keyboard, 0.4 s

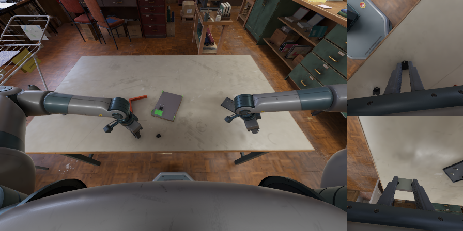R 446 580 299, 60 80 0, 3 -2 100, 41. L -216 629 277, 0 100 0, -81 0 59, 18. Base. Head -1 56. Camera 646, 0 84 55, 100 0 0

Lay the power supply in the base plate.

R> a82 r3 w40 i4 e2 j14 x2 L> x2
